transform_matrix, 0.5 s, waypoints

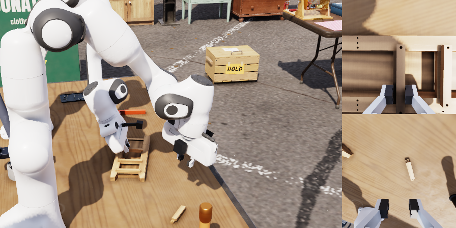R 518 -340 187, -11 9 -99, 49 -86 -13, 28. L 396 24 47, 44 -12 -89, -29 -96 -1, 15. Camera 110 -1511 940, 26 86 -43, 96 -28 2
right matrix: 0.862 0.494 -0.109 0.518 0.504 -0.859 0.091 -0.340 -0.049 -0.134 -0.990 0.187; gripper: 0.028
left matrix: 0.849 -0.294 0.438 0.396 -0.266 -0.956 -0.125 0.024 0.456 -0.011 -0.890 0.047; gripper: 0.015

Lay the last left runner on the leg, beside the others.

right matrix: 0.661 0.750 0.002 0.505 0.750 -0.661 0.004 -0.361 0.004 -0.001 -1.000 0.034
left matrix: 0.853 -0.292 0.434 0.396 -0.264 -0.956 -0.125 0.024 0.451 -0.008 -0.892 0.048; gripper: 0.000
